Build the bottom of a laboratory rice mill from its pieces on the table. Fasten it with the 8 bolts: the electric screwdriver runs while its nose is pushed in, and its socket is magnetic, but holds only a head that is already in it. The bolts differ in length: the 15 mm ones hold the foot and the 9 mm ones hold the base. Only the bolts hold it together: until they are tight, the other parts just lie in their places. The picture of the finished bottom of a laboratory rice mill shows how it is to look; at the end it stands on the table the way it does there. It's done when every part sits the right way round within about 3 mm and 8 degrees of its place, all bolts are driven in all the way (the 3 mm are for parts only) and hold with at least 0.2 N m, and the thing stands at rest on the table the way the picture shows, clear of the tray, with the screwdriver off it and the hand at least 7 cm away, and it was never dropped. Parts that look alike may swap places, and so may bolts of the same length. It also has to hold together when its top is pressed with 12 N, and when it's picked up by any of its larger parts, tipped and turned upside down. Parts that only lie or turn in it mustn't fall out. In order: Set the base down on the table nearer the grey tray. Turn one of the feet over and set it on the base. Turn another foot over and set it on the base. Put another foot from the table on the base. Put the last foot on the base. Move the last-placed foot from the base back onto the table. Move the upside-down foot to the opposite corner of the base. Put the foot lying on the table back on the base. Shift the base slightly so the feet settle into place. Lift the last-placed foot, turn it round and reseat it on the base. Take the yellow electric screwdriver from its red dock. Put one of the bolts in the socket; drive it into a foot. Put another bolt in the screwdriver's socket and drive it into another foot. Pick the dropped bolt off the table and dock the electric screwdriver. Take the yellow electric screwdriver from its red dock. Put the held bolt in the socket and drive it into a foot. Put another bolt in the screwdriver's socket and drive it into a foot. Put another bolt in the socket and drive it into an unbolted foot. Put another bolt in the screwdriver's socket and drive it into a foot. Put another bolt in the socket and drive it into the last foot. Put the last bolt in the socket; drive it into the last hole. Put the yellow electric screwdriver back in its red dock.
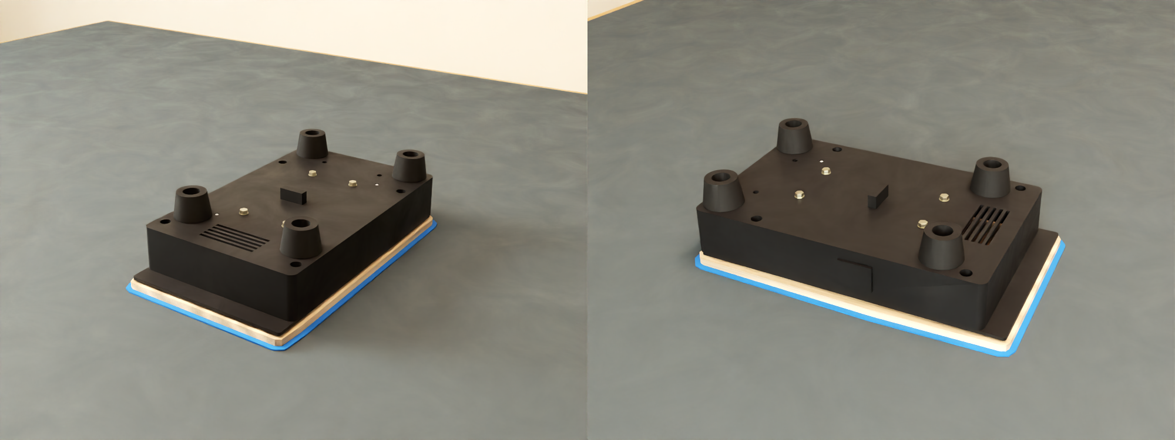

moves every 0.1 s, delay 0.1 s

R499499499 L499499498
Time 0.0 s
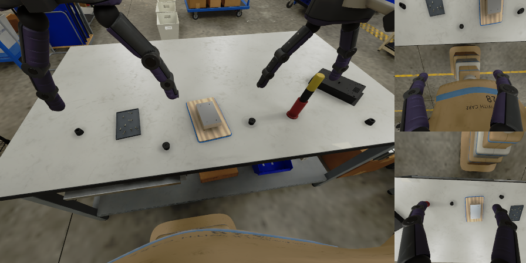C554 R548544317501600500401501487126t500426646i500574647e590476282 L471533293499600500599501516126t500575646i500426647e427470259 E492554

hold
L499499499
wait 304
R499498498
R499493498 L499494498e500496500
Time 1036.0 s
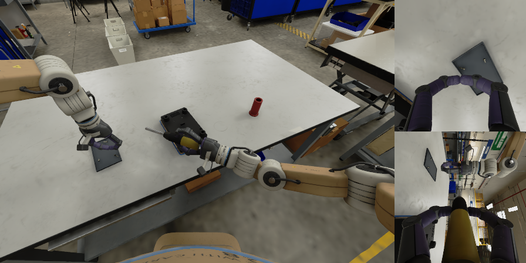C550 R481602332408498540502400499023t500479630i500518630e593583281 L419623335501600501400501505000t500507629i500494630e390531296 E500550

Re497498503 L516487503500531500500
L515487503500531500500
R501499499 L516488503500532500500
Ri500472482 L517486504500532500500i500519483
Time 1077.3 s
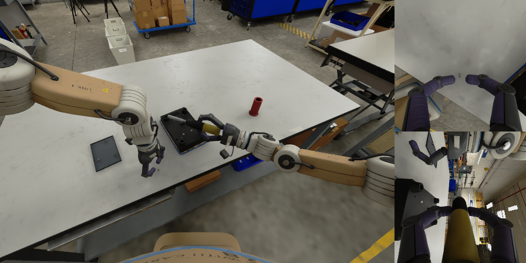C550 R499602346408498540502400499023t500479630i500518631e601577282 L460635323499600499537501593017t500517630i500483631e421531306 E500550

hold
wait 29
L500499499
L502500499
L505501499
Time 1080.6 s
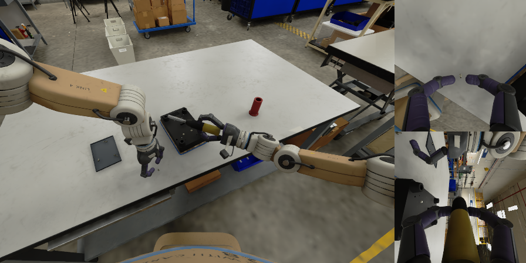C550 R499602346408498540502400499023t500479630i500518631e601577282 L459635323499600499537501593017t500517630i500483631e421531306 E500550

L508501500
L509502500
L510503499
L509503499
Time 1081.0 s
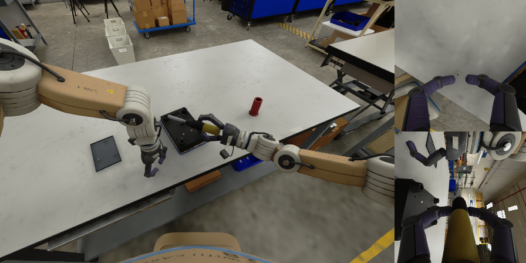C550 R499602346408498540502400500023t500479630i500518631e601577282 L462636323499600499537501593017t500517630i500483631e424532306 E500550

L505503499
L501503499
L498503500
L497503500
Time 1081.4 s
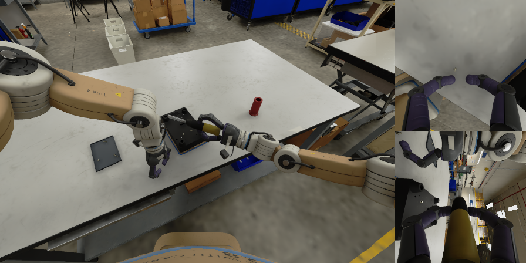C550 R499602346408498540502400500023t500479630i500518631e600577282 L465638323499600499537501593017t500517630i500483631e426534307 E500550

L496501500
L496499500
L496498501
L497498501
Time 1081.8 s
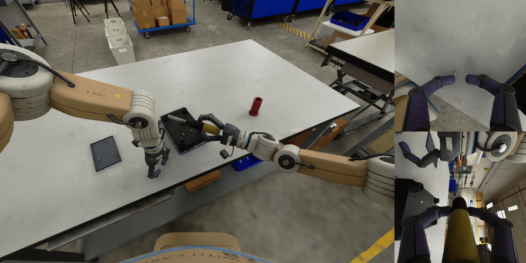C550 R499602346408498540502400500023t500479630i500518631e601577282 L464639324499600499537501593017t500517630i500483631e426534307 E500550

L496498500
L496498500
L496498500
L497496500
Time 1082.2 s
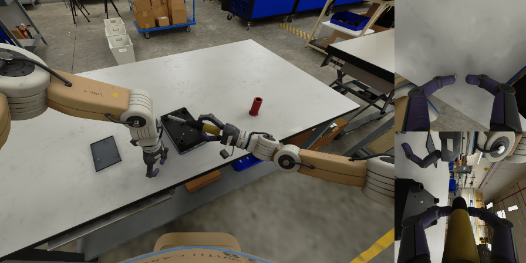C550 R499602346408498540502400499023t500479630i500518631e601577282 L462639324499600499537501593017t500517630i500483631e425534306 E500550

L498492499
L498490497
Rt500520487 L496491496
L494494495
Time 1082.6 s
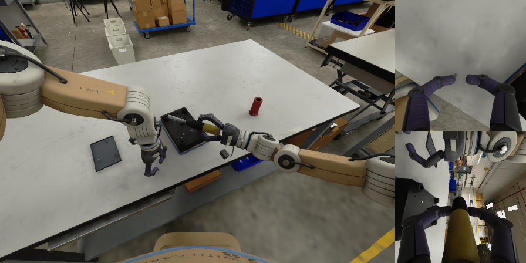C550 R499602346408498540503400499023t500479630i500518631e600577282 L461636324499600499537501593017t500517630i500483631e423532306 E500550

L493496495
L495497496
L497498498
hold
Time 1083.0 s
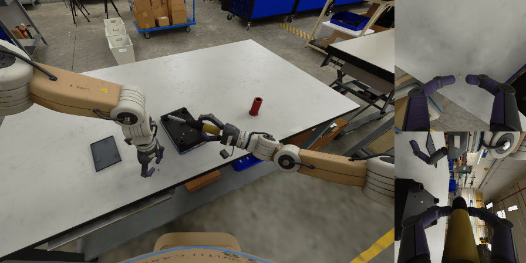C550 R499602346408498540502400499023t500479630i500518631e601577282 L459635323499600499537501593017t500517630i500483631e421531306 E500550

hold
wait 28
L501499499
L503500498
L505501498
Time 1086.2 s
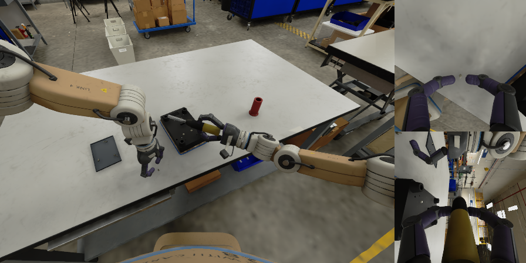C550 R499602346408498540502400499023t500479630i500518631e601577282 L459635323499600499537501593017t500517630i500483631e421531306 E500550

L508501499
L509502500
L510502500
L509503499501500499500
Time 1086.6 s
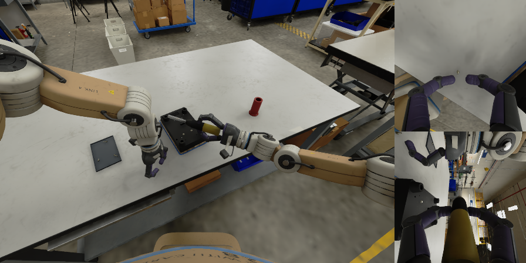C550 R499602346408498540502400500023t500479630i500518631e601577282 L463636323499600499537502593017t500517630i500483631e424532306 E500550

L505503500
L501504500
L498504499
L497502499
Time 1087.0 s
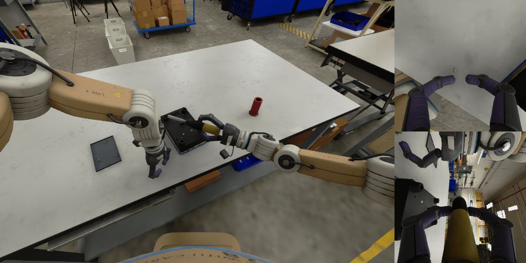C550 R499602346408498540502400500023t500479630i500518631e600577282 L465638323500600500537501593017t500517630i500483631e426534307 E500550

L496500500
L496500501
L496499500
L496499500
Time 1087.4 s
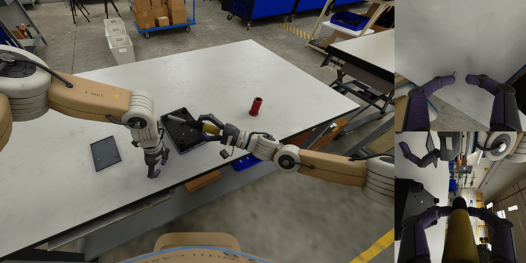C550 R499602346408498540502400500023t500479630i500518631e601577282 L464639324500600500537501593017t500517630i500483631e425535306 E500550

L496498501
L496498501
L496496500
L498494500
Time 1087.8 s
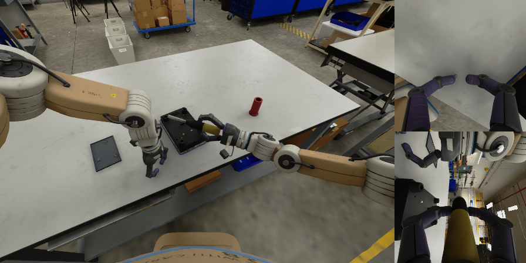C550 R499602346408498540502400500023t500479630i500518631e601577282 L462639324500600500537500593017t500517630i500483631e424534306 E500550

L499491499
L499491498
L496492496
L493494495
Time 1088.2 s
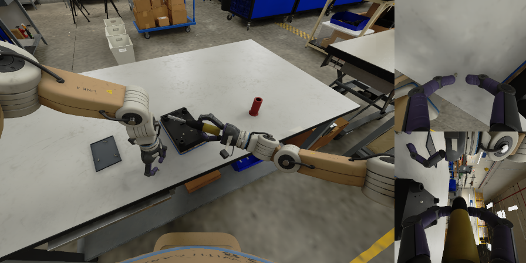C550 R499602346408497540503400499023t500479630i500518631e600577282 L462636324500600500537500593017t500517630i500483631e422532306 E500550

L493497495
L495498496
hold
L499499498
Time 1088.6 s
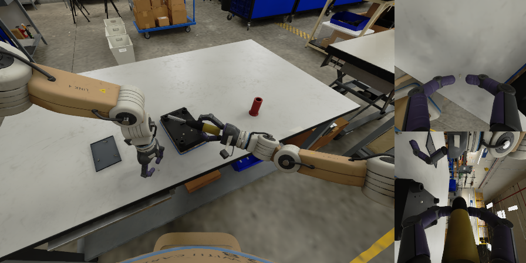C550 R499602346408498540502400499023t500479630i500518631e601577282 L459635323500600500537500593017t500517630i500483631e420531306 E500550

hold
L499499499
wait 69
L501499499
L503499500
L506500500
L508501500
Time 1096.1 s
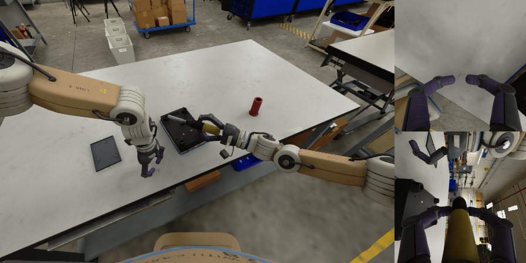C550 R499602346408498540502400500023t500479630i500518631e601577282 L460635323500600500537500593017t500517630i500483631e420531306 E500550

L509502500
L509502500
L509502500500500500500
L509502501
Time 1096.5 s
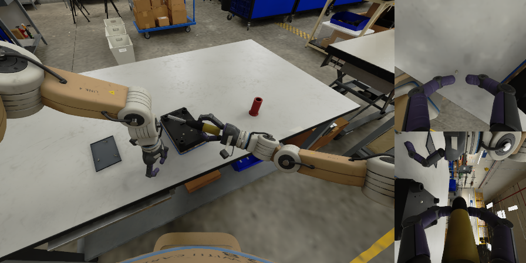C550 R499602346408498540502400500023t500479630i500518631e601577282 L463636323500600499537501593017t500517630i500483631e424533306 E500550

L507503501
L503504501
L499504500
L497503500
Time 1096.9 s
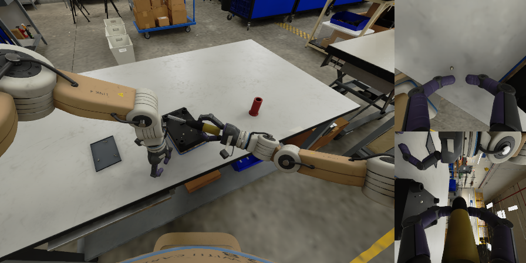C550 R499602346408498540502400500023t500479630i500518631e600577282 L466638324500600499537501593017t500517630i500483631e427535307 E500550

L496501500
L496500500
L496499500
L495499500
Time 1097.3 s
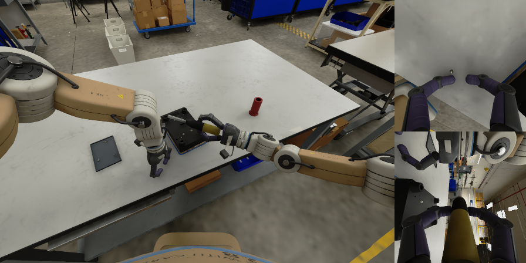C550 R499602346408498540502400499023t500479630i500518631e601577282 L465639325500600499537501593017t500517630i500483631e427536307 E500550

L495498500
L496498500
L496498500
L496498501
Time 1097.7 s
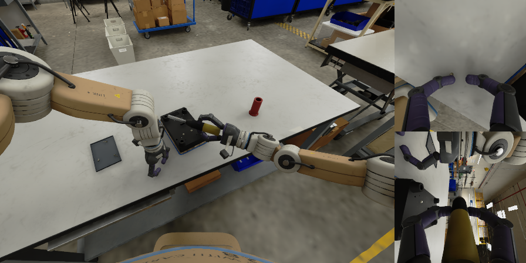C550 R499602346408498540502400499023t500479630i500518631e601577282 L464639325500600499537501593017t500517630i500483631e425535306 E500550

L497497501
L497495500
L498492499
L498490498
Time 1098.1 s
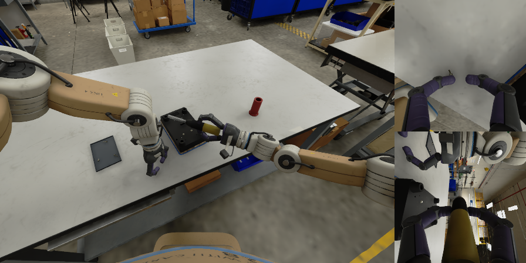C550 R499602346408498540502400500023t500479630i500518631e601577282 L462639326500600499537501593017t500517630i500484631e424535306 E500550

L496491495
L493493493
L493495493
L494496493
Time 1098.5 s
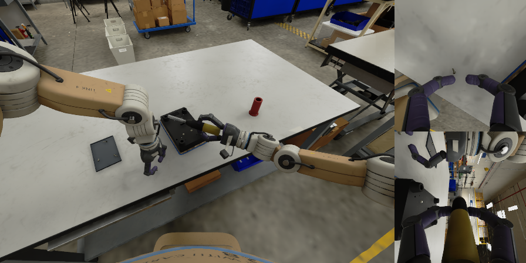C550 R499602346408497540503400499023t500479630i500518631e600577282 L461635324500600500537501593017t500517630i500484631e422532306 E500550

L496498495
L498499497
L499499498
hold
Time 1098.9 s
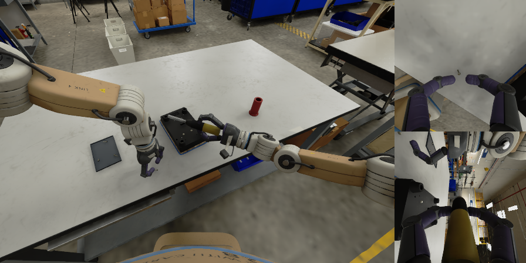C550 R499602346408498540502400500023t500479630i500518631e601577282 L459635323500600499537501593017t500517630i500484631e420532306 E500550

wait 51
L499499499500498500500t500498500i500502499
L499500499500495500500t500496499i500505498
L499502499500491500500t500493497i500509495
L499504498500487500500t500491495i500514493
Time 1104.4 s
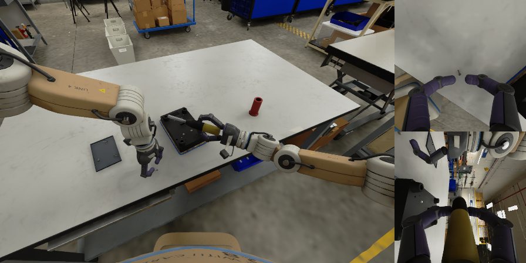C550 R499602346408498540502400500023t500479630i500518631e601577282 L459635323500600499534501594014t500516630i500485630e419532306 E500550

L499505497500485500500t500492496i500512494
L498505497500484500500t500493497i500509496
L498505497500485500500t500505504i500492506
L499504498500489500500t500505504
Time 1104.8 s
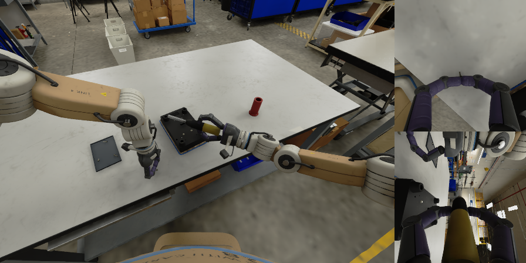C550 R499602346408498540502400500023t500479630i500518631e601577282 L458638322500600499513501599000t500508626i500495625e419535306 E500550

L500504499500493500500
L500503499
hold
hold
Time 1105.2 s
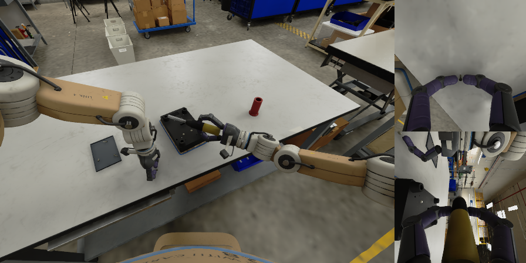C550 R499602346408498540502400500023t500479630i500518631e601577282 L458640322500600499501501600008t500513630i500488631e418538306 E500550

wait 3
L500499499
L500500499
L500501499
L499501499
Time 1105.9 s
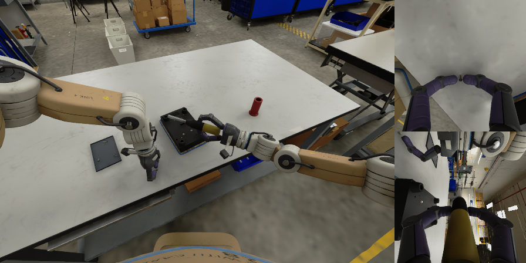C550 R499602346408498540502400500023t500479630i500518631e601577282 L458640322500600499501501600009t500513630i500487631e419538306 E500550

L499501499
L499501499
L500501499
L500502499
Lt500499500i500501500
Lt500497499i500504498
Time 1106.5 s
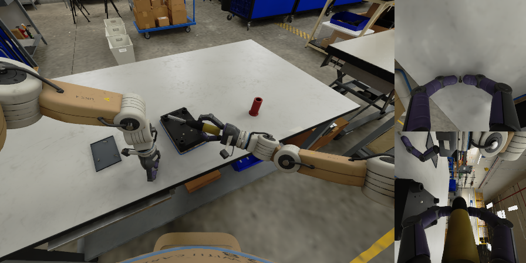C550 R499602346408498540502400499023t500479630i500518631e601577283 L458641322500600499501501600009t500513629i500487630e419539306 E500550

L500500499t500495498i500507497
hold
L499500498
L499500498i500502500
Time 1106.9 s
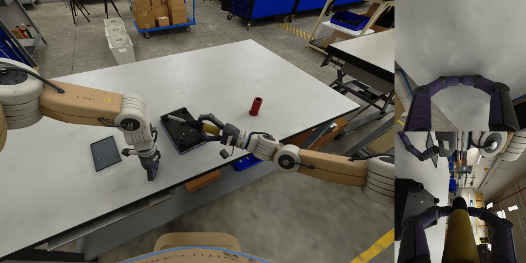C550 R499602346408498540502400500023t500479630i500518631e600577282 L458641322500600499501501600000t500508628i500493628e419539306 E500550

Lt500499501
L500500498
L500501498t500498500i500502499
Li500504499
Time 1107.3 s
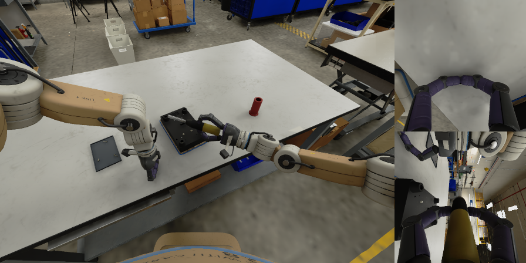C550 R499602346408498540502400499023t500479630i500518631e601577282 L458642322500600499501501600000t500508628i500493628e419539306 E500550

Lt500498500
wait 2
Lt500497500
hold
Lt500496499i500506497
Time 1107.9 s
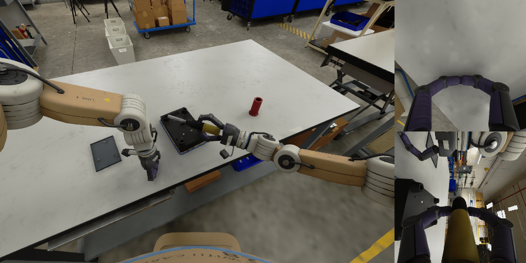C550 R499602346408498540502400499023t500479630i500518631e600577282 L458642322500600499501501600000t500508628i500493628e419539306 E500550

L500500499t500494497i500509494
L500499499i500510494
L500496499t500493497i500511494
L499493499t500493496i500512493
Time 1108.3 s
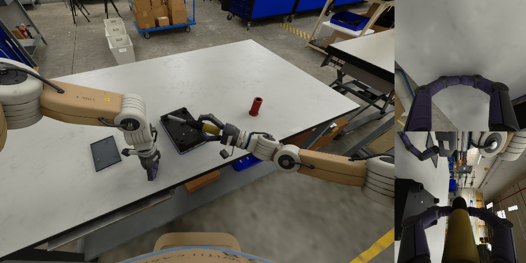C550 R499602346408498540502400500023t500479630i500518631e600577282 L458641322500600499501501600000t500507628i500493628e419539306 E500550

L499490499t500492496i500513492
L499487498t500492495i500513491
L500486498i500514490
L500486498t500491494i500515489
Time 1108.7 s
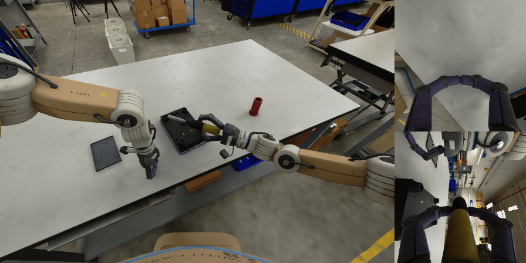C550 R499602346408498540502400499023t500479630i500518631e601577282 L458637322500600499501501600000t500507629i500493629e418536306 E500550

L500491498i500516489
L500496499t500490494i500516488
Lt500490493i500517487
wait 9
Lt500490494
hold
hold
hold
hold
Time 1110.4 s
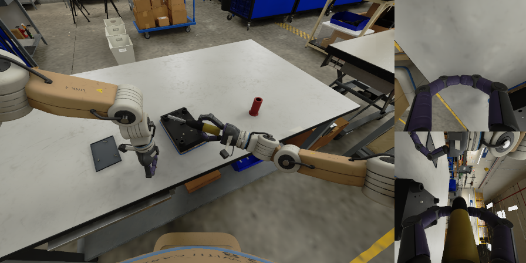C550 R499602346408498540502400500023t500479630i500518631e601577282 L458634322500600499501501600000t500506629i500493629e417534306 E500550

hold
hold
hold
hold
hold
hold
hold
hold
hold
hold
hold
hold
hold
Li500518486
hold
Lt500491494
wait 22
Li500518485
hold
hold
hold
hold
hold
hold
Lt500491495
hold
hold
hold
hold
hold
hold
hold
Rt500520486 L500496499
L500492499
Ri500472482 L499487500500501500500
R499498498 L497483502500502500500
R497498495 L494477508500504500500
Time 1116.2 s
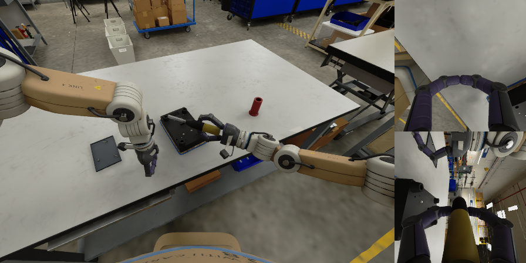C550 R499602346408498540502400499023t500479630i500518631e601577282 L458632322500600499502501600000t500506629i500493629e417532306 E500550

R494498491 L491473514500506500500
R489499485 L487470521500509500500
R484499480 L484468525500512500500
R480497476 L483468526500513500500
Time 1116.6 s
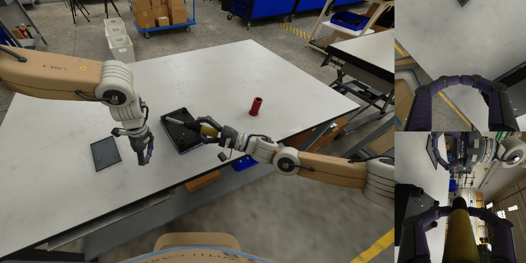C550 R496602342408498540502400500023t500479630i500518631e600578282 L455621328500600499511501599000t500506629i500493629e414525304 E500550

R477497474 L483468527500513500500
R479498478 L485473524500511500500
R482498484 L488476520501510500500
R485498491 L492482513501507501500
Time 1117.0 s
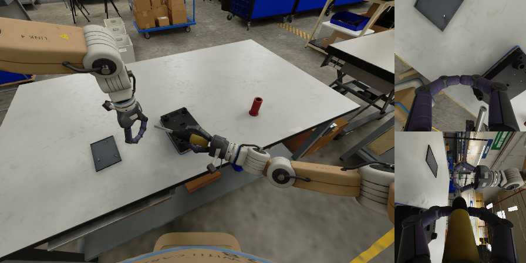C550 R488602334408498540502400499023t500479629i500518631e598581280 L449610339500600499527501596000t500506629i500493629e414517303 E500550

R486498497 L495487508500505501500
R490498501 L498493503
R492498501 L499497500
R495498501
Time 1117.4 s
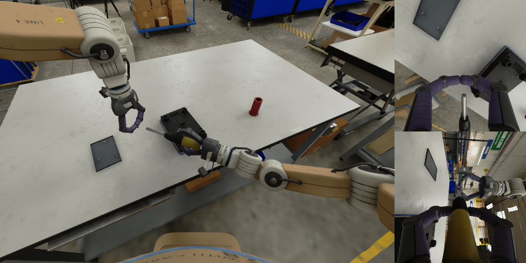C550 R482602331408497540503400499023t500479629i500518631e594583281 L446603345500600499537501593000t500506629i500493629e416514302 E500550

R496498500
hold
hold
Li500518484
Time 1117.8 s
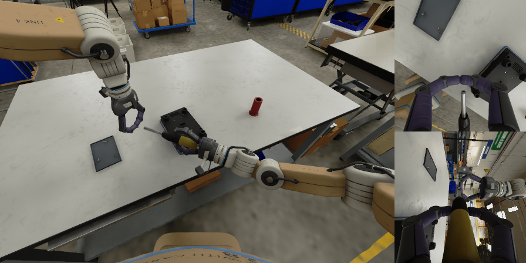C550 R480602332408498540502400499023t500479629i500518631e592584281 L445603345499600499537501593000t500506629i500493629e416514302 E500550

hold
hold
hold
hold
hold
hold
hold
hold
hold
hold
Rt500520487 Lt500492496
hold
hold
hold
hold
hold
hold
hold
hold
hold
hold
hold
hold
hold
hold
hold
hold
hold
hold
hold
Li500519483
hold
Ri500471481
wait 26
Lt500492497
hold
hold
Li500519482
hold
hold
hold
hold
hold
hold
hold
hold
hold
hold
hold
hold
hold
hold
hold
hold
hold
Lt500493497
hold
R500498499499500500500 L501499498
R499498500498500500500 L502499498
R499499500497500501500 L503499497
